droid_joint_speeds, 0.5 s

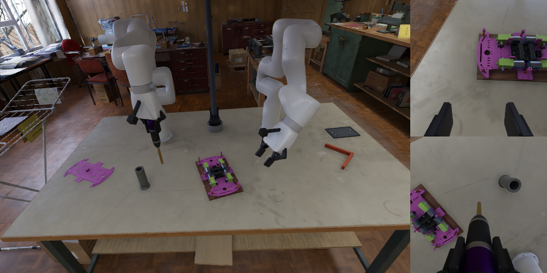R joints 8 -13 4 117 2 76 31, 461 -237 313, 1 1 -100, -34 -94 -2, 31. L joints 64 -7 -58 142 56 38 -111, 493 197 159, 21 -62 -75, -95 -32 0, 60. Camera 1165 10 724, -83 -6 -55, -2 100 -8

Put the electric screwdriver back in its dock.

[-0.17, -0.01, -0.25, 0.00, -0.06, 0.03, -0.38, 1.00, -0.23, -0.23, 0.15, 0.13, -0.34, -0.16, 0.31, 0.33]
